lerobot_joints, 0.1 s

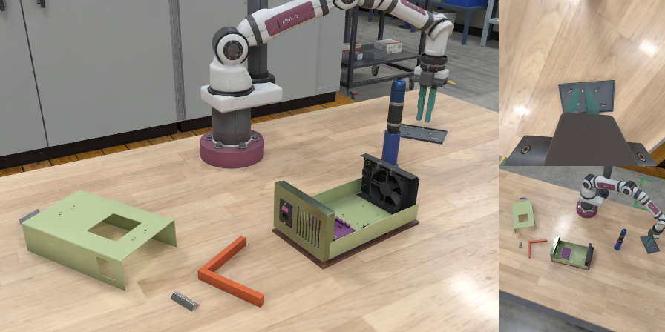R joints -71 62 53 -158 -78 -21, 178 510 70, 0 -2 -100, -91 -41 1, 12. Camera 1120 -579 583, -78 44 -44, 49 87 0
{"j1.pos": -71.0, "j2.pos": 61.7, "j3.pos": 53.4, "j4.pos": -158.5, "j5.pos": -77.6, "j6.pos": -21.1, "grip.pos": 15}

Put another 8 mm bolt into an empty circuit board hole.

{"j1.pos": -72.4, "j2.pos": 64.7, "j3.pos": 51.3, "j4.pos": -159.1, "j5.pos": -75.2, "j6.pos": -27.6, "grip.pos": 15}
